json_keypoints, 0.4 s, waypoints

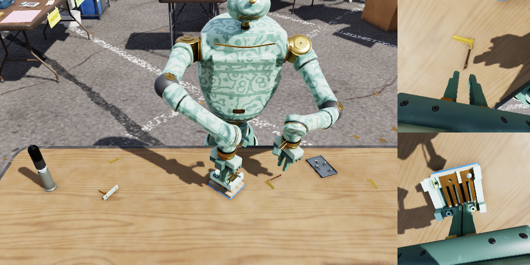R 569 -101 834, 0 -1 -100, 66 75 -1, 0. L 502 140 828, -4 -2 -100, -88 -48 5, 20. Base. Camera 1359 -204 1695, -78 1 -63, 1 100 0
{"right": {"points": [569.0, -99.8, 954.2, 562.0, -108.3, 834.3, 575.4, -92.9, 834.2]}, "left": {"points": [507.1, 143.0, 947.8, 484.6, 130.7, 828.9, 519.2, 149.8, 826.9]}, "base": [0.0, 0.0, 0.000]}

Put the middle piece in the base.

{"right": {"points": [569.3, -101.1, 950.9, 562.4, -109.4, 831.0, 575.6, -94.4, 830.8]}, "left": {"points": [507.0, 142.9, 947.8, 484.5, 130.7, 828.9, 519.1, 149.7, 827.0]}}
